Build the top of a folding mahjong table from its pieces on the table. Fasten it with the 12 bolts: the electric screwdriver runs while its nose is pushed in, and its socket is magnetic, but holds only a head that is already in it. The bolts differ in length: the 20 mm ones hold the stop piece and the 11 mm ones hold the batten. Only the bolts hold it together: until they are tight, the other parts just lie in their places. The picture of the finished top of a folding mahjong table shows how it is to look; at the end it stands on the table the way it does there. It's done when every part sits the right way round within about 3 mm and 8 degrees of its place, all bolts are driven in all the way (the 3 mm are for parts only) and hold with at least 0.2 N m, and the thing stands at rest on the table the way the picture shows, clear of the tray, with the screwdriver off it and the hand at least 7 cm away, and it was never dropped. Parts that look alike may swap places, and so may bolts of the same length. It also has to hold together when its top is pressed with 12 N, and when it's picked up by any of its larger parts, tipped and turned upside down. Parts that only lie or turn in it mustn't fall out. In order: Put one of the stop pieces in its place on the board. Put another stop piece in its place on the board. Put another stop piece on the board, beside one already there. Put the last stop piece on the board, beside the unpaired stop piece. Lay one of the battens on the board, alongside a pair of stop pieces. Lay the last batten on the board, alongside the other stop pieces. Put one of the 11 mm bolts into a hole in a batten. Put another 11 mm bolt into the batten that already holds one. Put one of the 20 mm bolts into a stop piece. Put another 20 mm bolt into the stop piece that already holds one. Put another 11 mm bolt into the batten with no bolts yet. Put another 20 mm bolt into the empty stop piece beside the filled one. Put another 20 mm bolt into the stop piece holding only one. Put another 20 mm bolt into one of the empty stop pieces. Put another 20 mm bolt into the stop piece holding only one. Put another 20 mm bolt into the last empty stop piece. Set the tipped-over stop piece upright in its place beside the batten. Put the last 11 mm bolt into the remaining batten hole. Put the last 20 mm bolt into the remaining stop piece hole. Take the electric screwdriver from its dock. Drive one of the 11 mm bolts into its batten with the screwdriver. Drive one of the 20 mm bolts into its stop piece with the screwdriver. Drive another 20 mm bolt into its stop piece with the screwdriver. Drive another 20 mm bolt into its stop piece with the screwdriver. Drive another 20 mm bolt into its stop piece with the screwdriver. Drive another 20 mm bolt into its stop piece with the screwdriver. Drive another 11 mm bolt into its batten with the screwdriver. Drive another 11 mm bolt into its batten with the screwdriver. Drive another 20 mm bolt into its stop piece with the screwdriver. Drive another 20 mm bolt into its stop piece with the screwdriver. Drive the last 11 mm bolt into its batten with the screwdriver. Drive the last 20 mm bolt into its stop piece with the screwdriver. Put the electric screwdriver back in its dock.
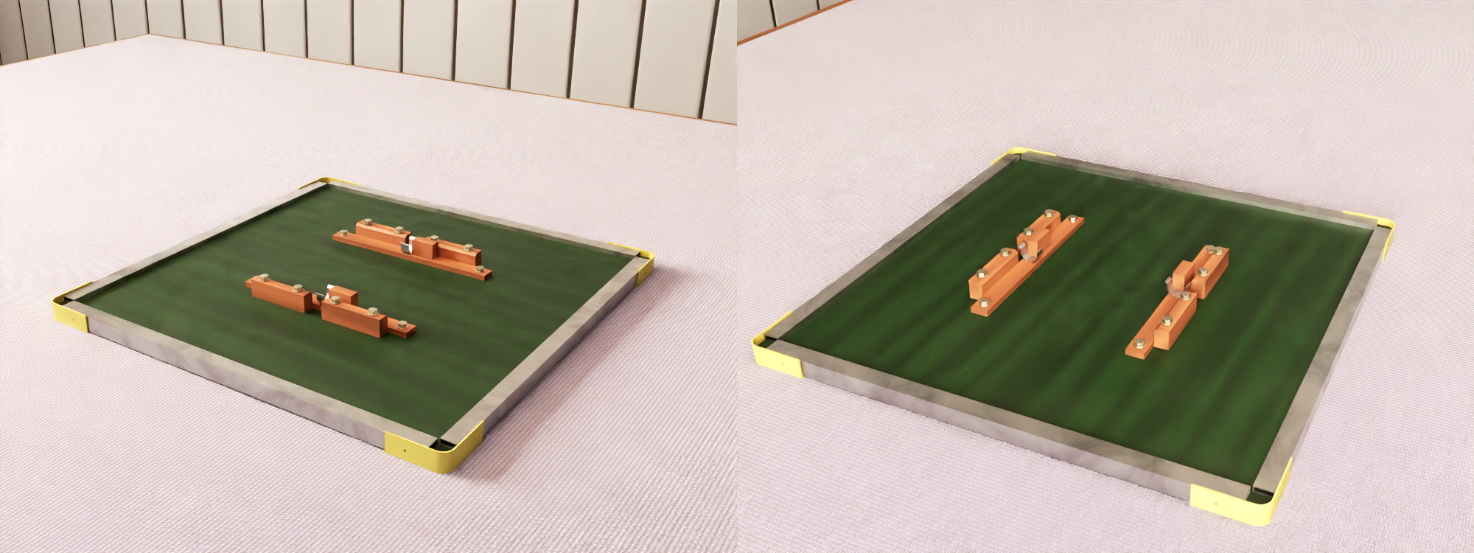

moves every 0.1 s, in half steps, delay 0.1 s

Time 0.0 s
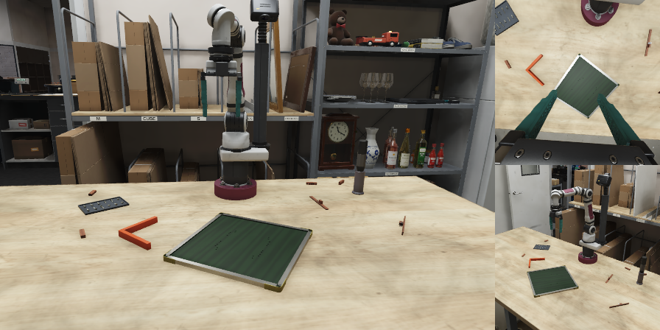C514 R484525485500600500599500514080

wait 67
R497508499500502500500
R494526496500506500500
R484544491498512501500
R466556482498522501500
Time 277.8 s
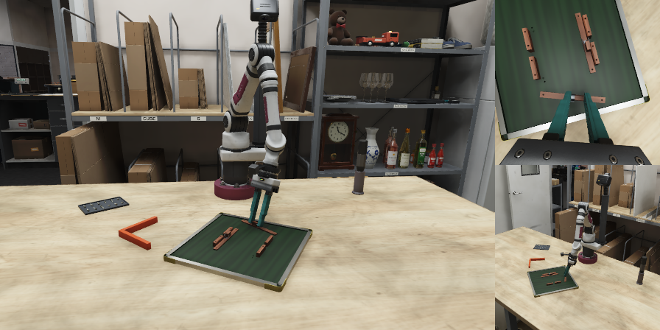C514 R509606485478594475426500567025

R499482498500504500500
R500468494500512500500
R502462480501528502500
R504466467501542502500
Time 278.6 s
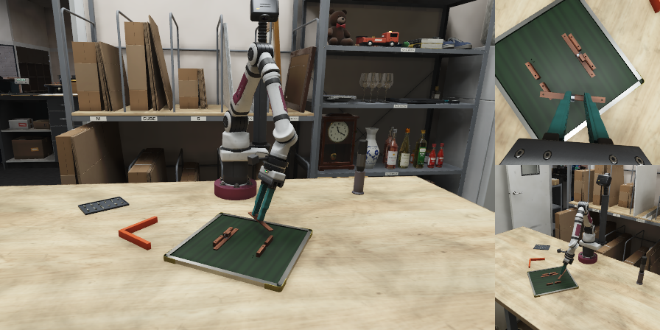C514 R510597476469594486459500591025

R504498456498550501500
R504500456498552501500
R504504456498552501500
R504508456500550500500
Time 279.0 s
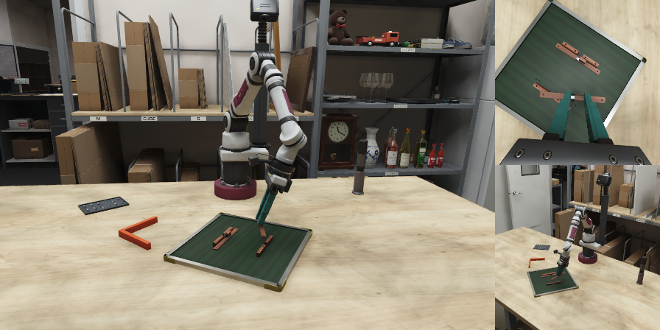C514 R511596467466594498495500600025

R502516457500550500500
R504520461498548501500
R501524472498538501500
R501524483498526501500
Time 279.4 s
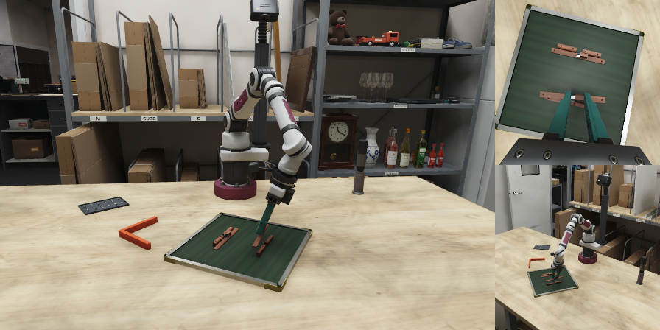C514 R512599459467594511530499596025

R501516491498514501500
hold
hold
hold
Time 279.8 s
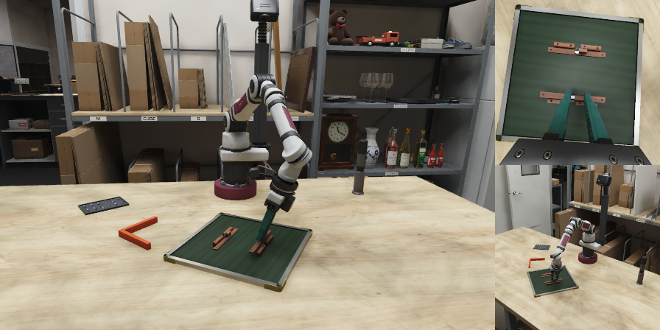C514 R512602457468594513538500592025

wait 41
R498502501
R498504501
R498508501
R498510501
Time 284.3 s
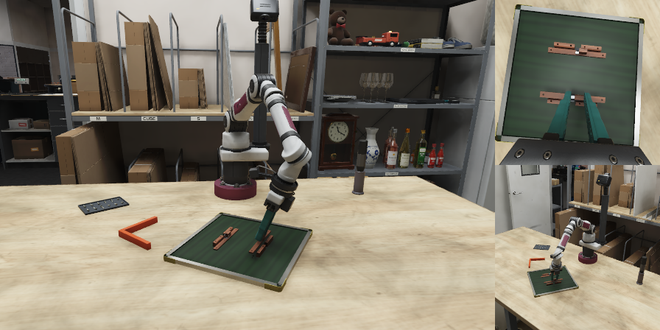C514 R512603457468594513538500593025

R500510500
R502508499
R504508499
R504506499
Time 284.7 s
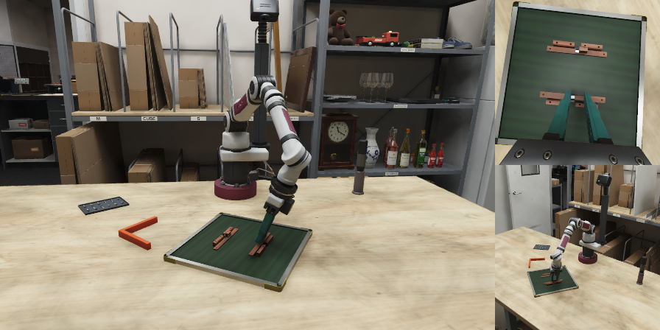C514 R512604457468594513538500593025

R502506499
R500506500
R500506500
R500506500
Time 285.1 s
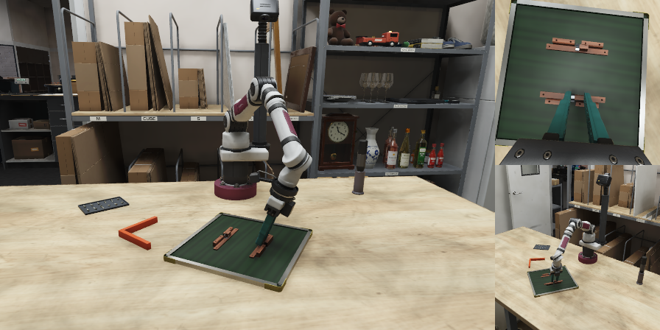C514 R512606457468594513538500593025

R500506500
R500506500
hold
hold
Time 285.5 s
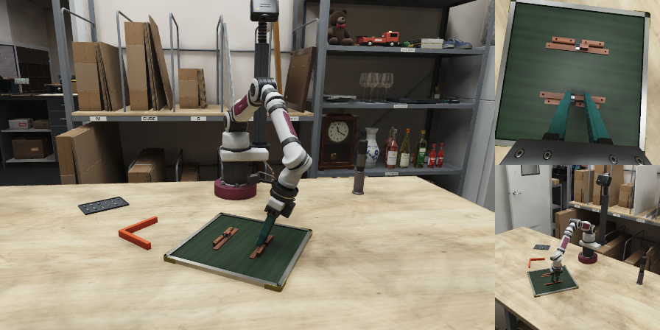C514 R512606457468594513538500593025

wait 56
R500504500
R500502500
R500500500500500500514
R500500500500500500506
hold
hold
R498490501
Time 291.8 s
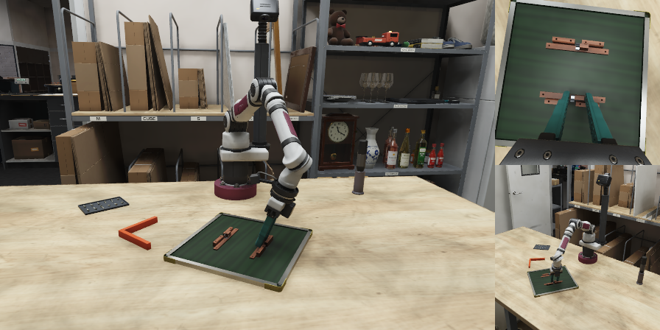C514 R512606457468594513538500593031

R496472501
R478460503503504501500
R452460508504506505500
R426466512504508507500
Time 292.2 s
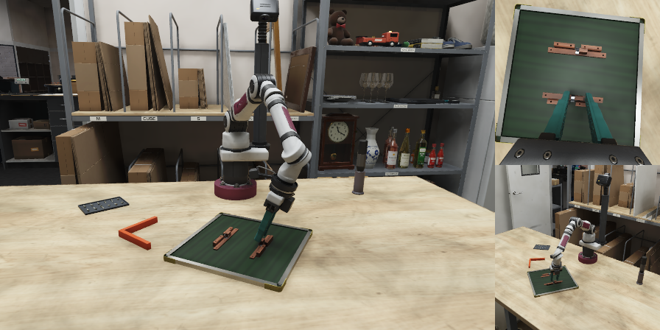C514 R511602457468594513538500592031

R410472514505510509500
R401478519507510508500
R396482523507510508500
R395486527508510510495
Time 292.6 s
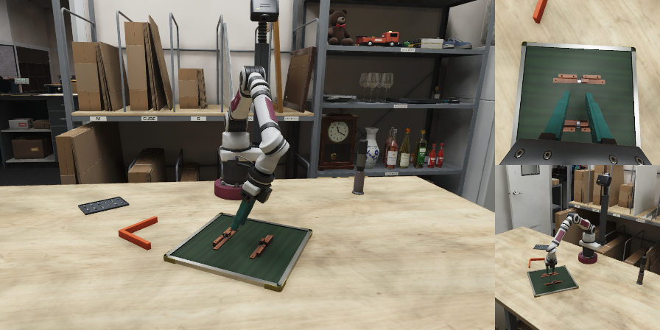C514 R494596460465592519544499590031

R396490529506510511500
R396490531506510511494
R397490533508510510500
R400490534508510510494
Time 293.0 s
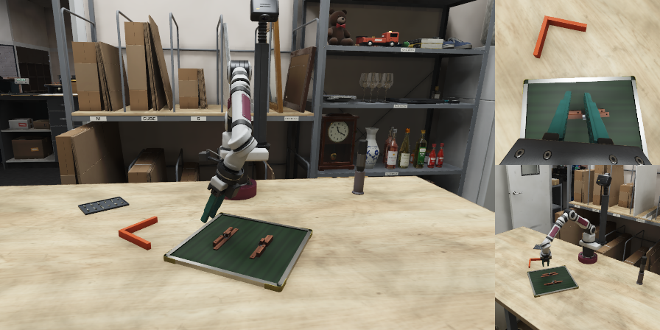C514 R472593466462589525551498586025

R400492536506510511500
R398494536506510511494
R399496538505510509500
R400496542507510508500
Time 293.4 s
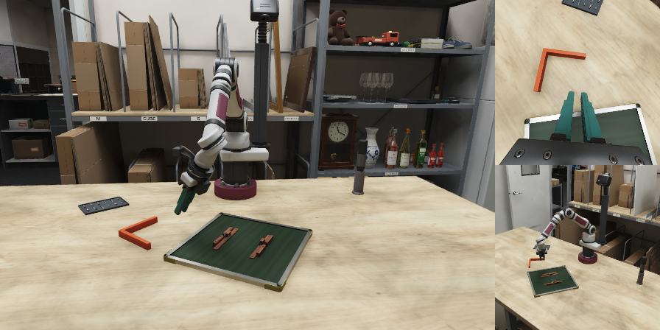C514 R452592474459585531557497582013

R401498544508510510500
R402498546506510511500
R402500548506510511500
R405500549506510511503
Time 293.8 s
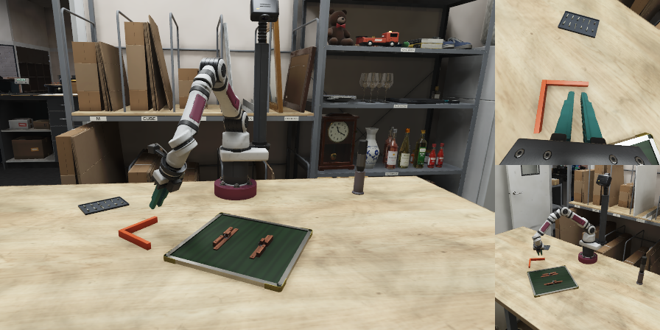C514 R432591483457582538563497577013

R405502551508510510500
R407502555505510509500
R409502556505508509496
R412504557505508509500
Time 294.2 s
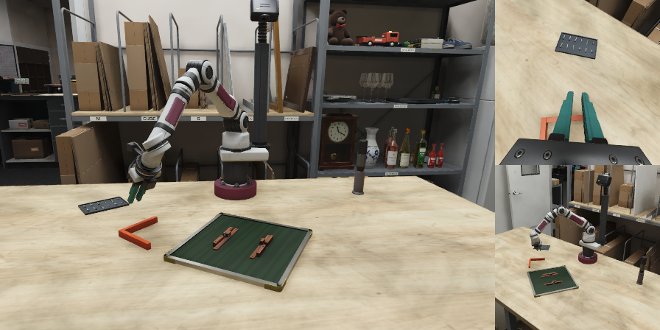C514 R413591493456578545569498572016

R419504553505508509500
R427506548505508509500
R440506541505506509500
R451506536504506507500
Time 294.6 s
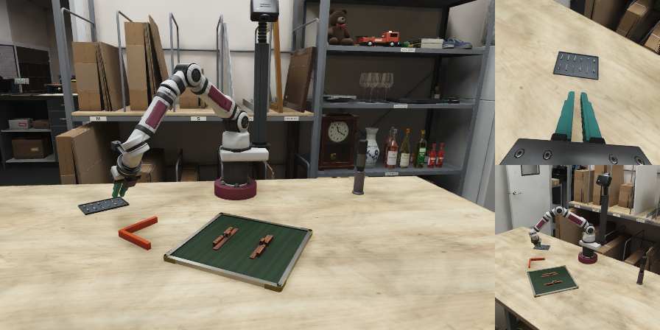C514 R396592504455574550574499568012

R465506527504506505500
R477508518504504505500
hold
hold
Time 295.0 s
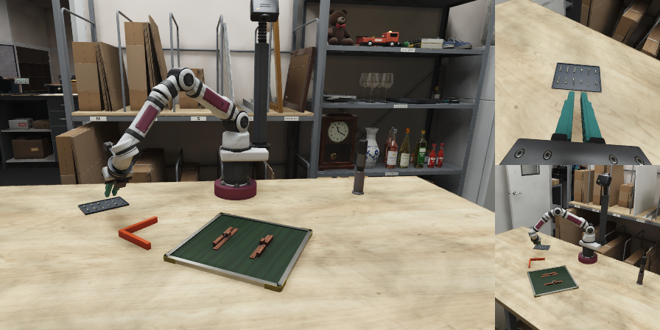C514 R389594510455571554577500564012

hold
hold
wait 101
R499502503
R496508512501496502500
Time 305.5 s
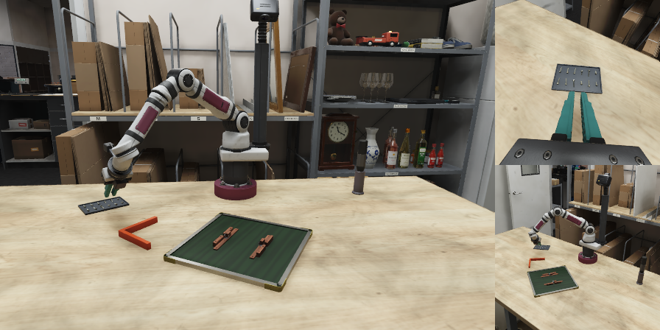C514 R388594511454570554576500564012

R489516523503490503500
R484520535504488505500
R484524539506488504500
R487528536506488504500
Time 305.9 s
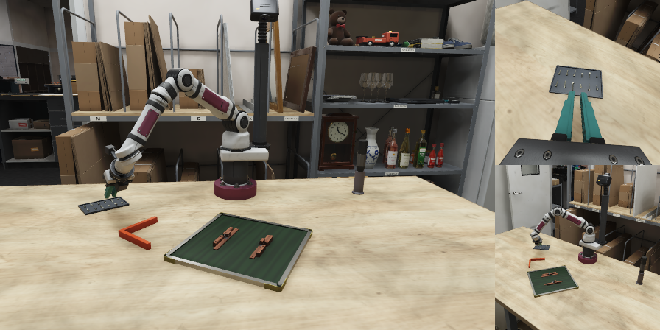C514 R386597515450569553573500569012

R490530527503490503500
R493528517501494502500
R496522508501496502500
hold
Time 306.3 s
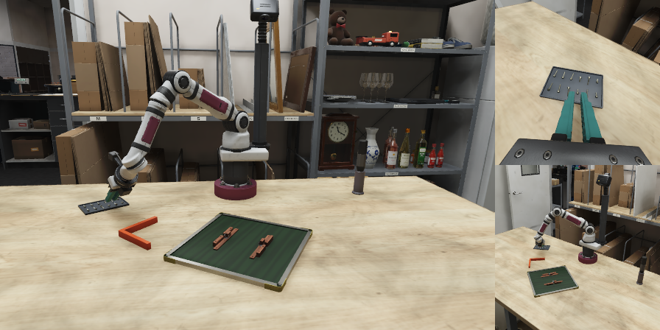C514 R384603521445566551568500573012

hold
R500500500
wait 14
R498500501
R489506510500502500500
R477510520
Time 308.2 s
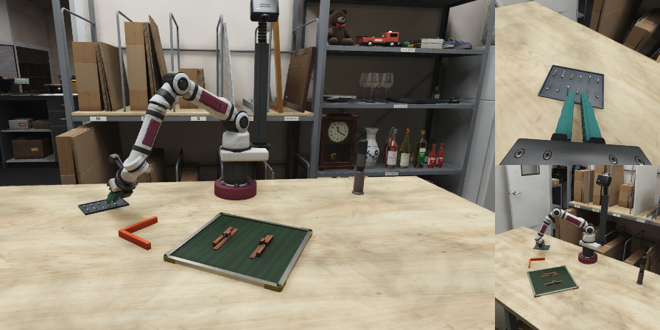C514 R384604521444566551567500574012

R477516518502502499500
R485520511500502500500
R495518504500502500500
R498510501500502500488
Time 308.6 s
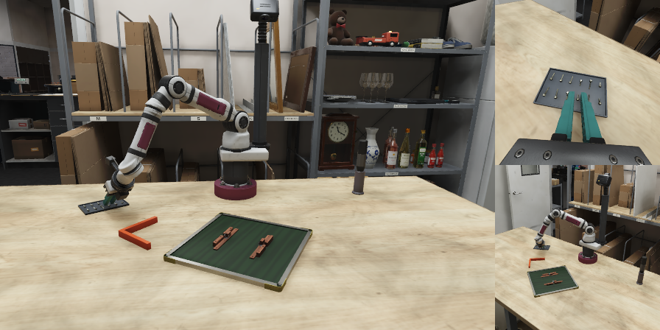C514 R380607525445566552569500573012

R500504500
hold
hold
hold
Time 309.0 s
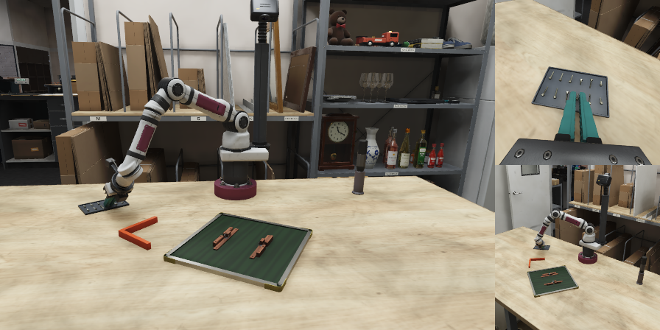C514 R380608525446565553569500572006

hold
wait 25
R504488499496502501500
R507470496489508506500
R523460480481516513500
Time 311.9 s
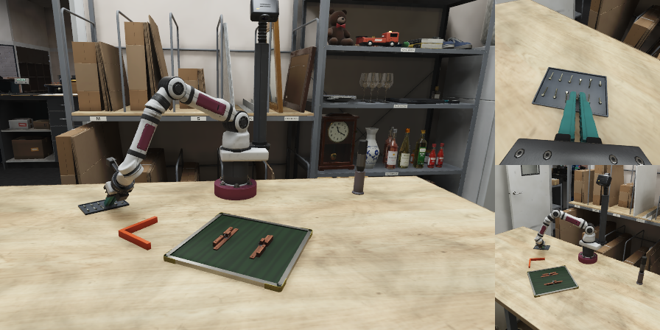C514 R380607524445566552570502572006

R542462463473522520500
R561468450467526522500
R573472442463528521500
R581478439463528521500
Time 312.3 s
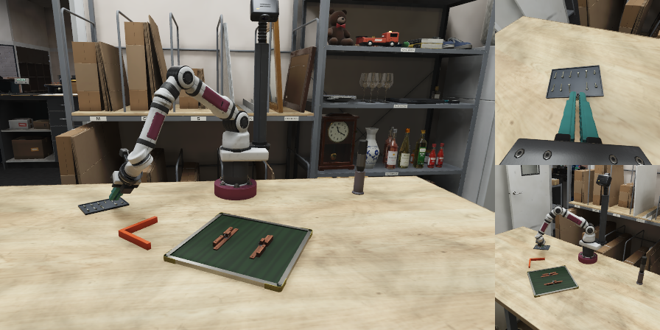C514 R390599516444568547578525557006

R585482440464526518500
R588486441463526517500
R591488444461526515500
R594490447461528515500
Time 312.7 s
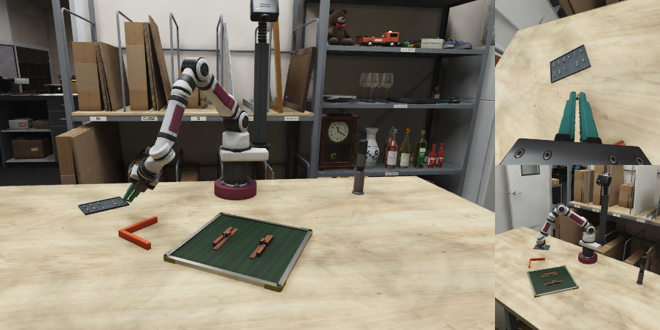C514 R407596504441571539581549533006

R595490449460530513500
R598492452460530512500
R600496458459530510500
R601500462459532510500
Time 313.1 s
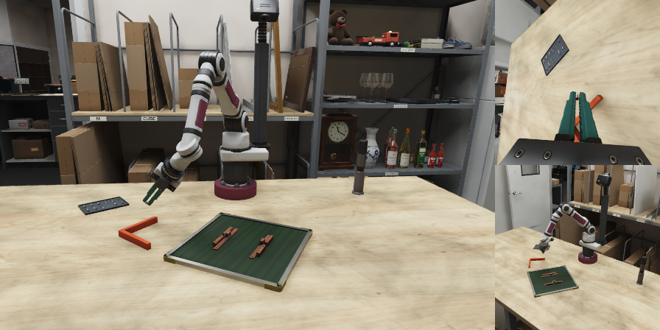C514 R427594494440574530578563501006

R600502464458534508500
R599502469458536506500
R599500473457536504500
R595502476459538503500
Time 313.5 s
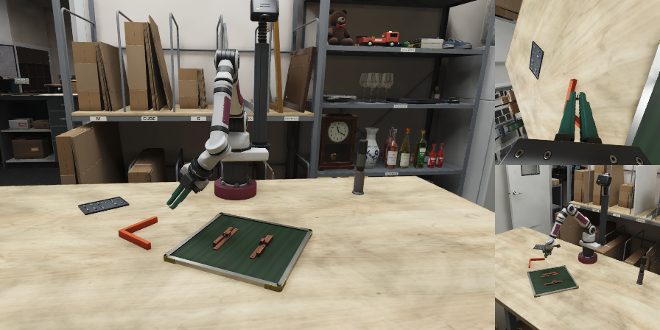C514 R447594486441578521569563464006

R594504477461538503500
R590506480460540501500
R589508483460540501500
R588510485461542498500
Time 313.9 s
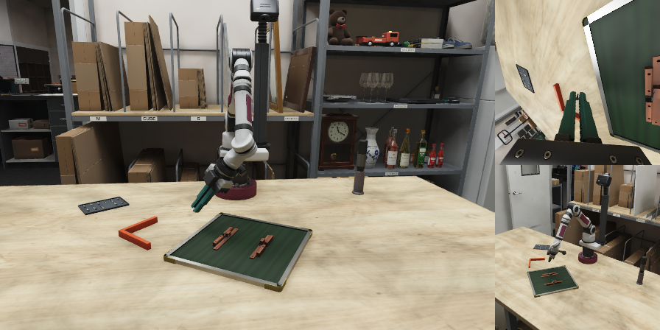C514 R466594482443581514553550431006

R587512488463542498500
R583514489465542497500
R579518490467544496500
R571520493469544496500
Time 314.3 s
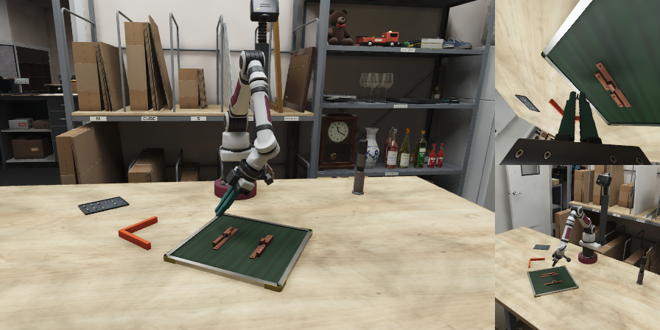C514 R483597479446584510529529409006

R563524493471542495500
R547526495478538497500
R533528497485532499500
R516520499491520499500
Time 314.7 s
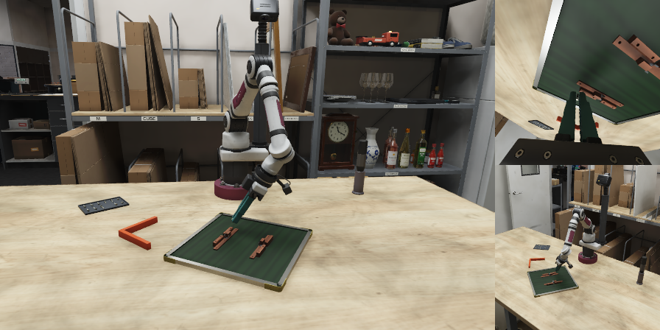C514 R494601478450586510501512401006

hold
hold
hold
hold
R502500499
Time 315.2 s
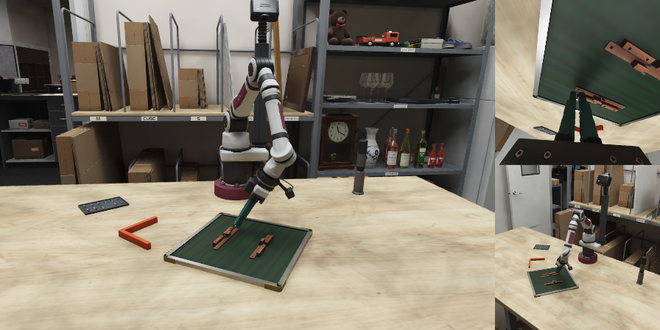C514 R495603478451586510496509401006

hold
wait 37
R500502500
R499508503
R499510503
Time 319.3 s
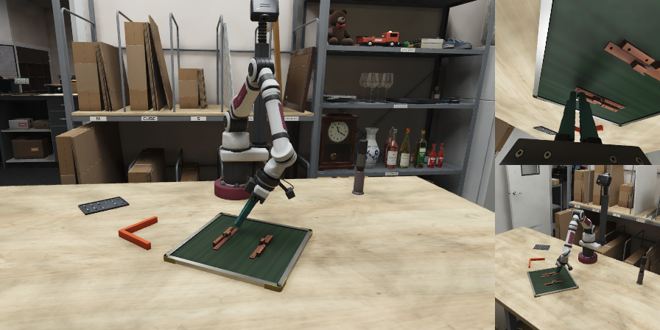C514 R496603478451586510496509401006

R500510500
R502508499
R500506500
R500506500
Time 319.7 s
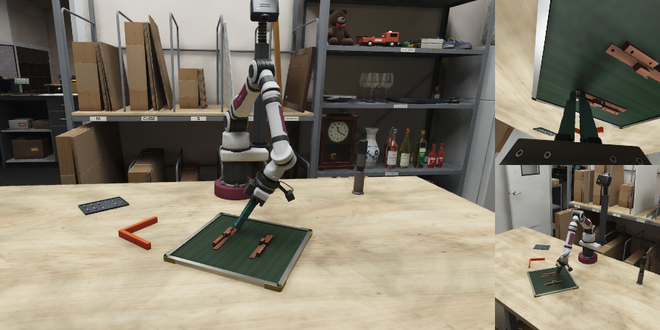C514 R496605478451586510496509401006

R500506500
R500504500
R500504500
hold
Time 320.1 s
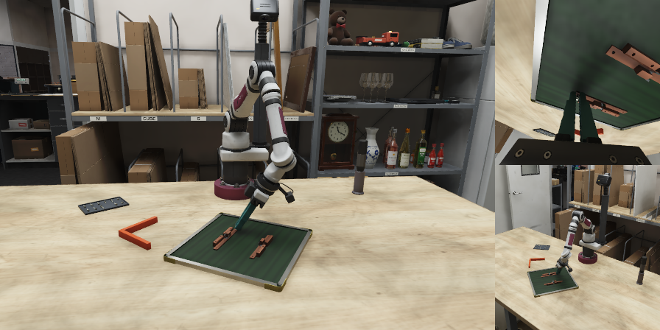C514 R496606478451586510496509401006

hold
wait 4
R500502500
hold
R500502500
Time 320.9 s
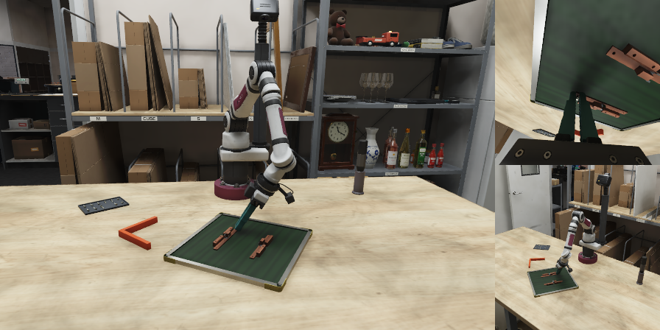C514 R496607478451586510496509401006

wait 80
R500500500500500500514
R500500500500500500505
hold
hold
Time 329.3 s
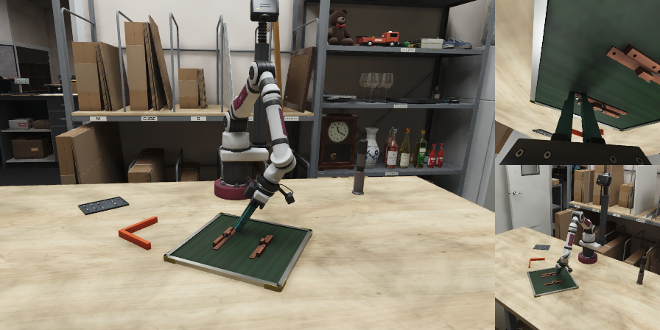C514 R496607478451586510496509401019

hold
R496488501502494499500
R492470501504488501500
R474462505513474500500
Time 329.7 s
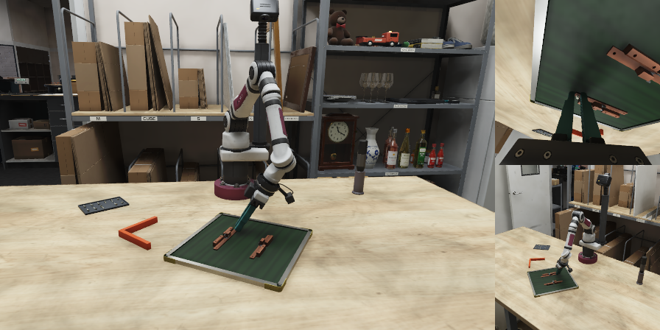C514 R495606478451586510497510400011

R453464510523462501500
R433470514530456502500
R423474515535454503500
R420480519537456502500
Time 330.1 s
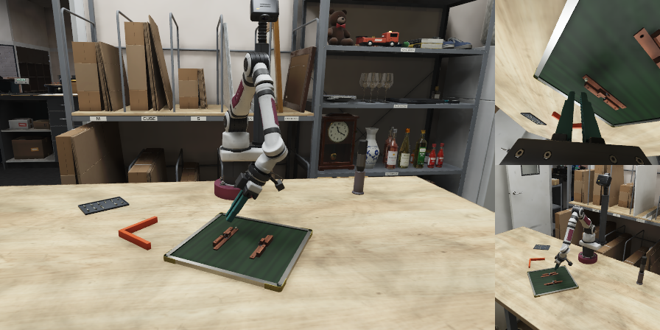C514 R487599480449585509520523405011

R418486521539458502500
R415490522540458501500
R413492525540458501500
R414492527542460499500
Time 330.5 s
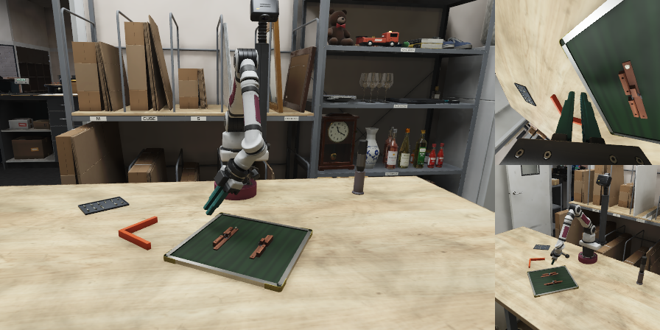C514 R470596484445582515547545425011

R413494529544462498500
R411496530543462496500
R412498534542462494500
R412498538544464492500
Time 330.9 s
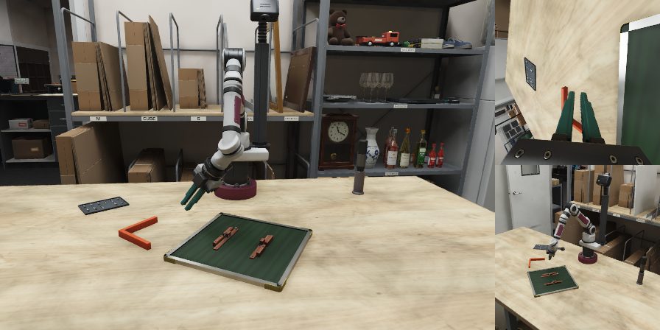C514 R453595490443579524566561457011

R411500543545466489500
R408502546546466487500
R408502548545466485500
R407504550544468485500
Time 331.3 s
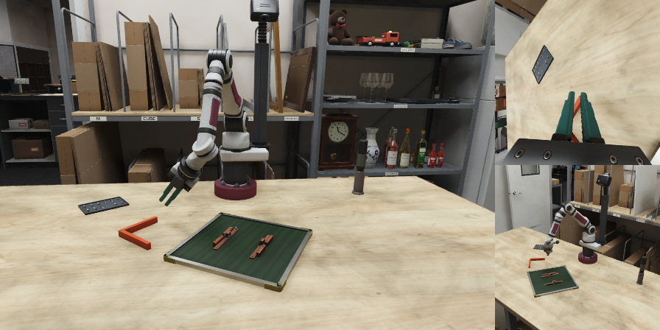C514 R434595499443575533578562494011

R407506555543470483500
R409508560544470481500
R409508562543470477500
R414510563542470475500
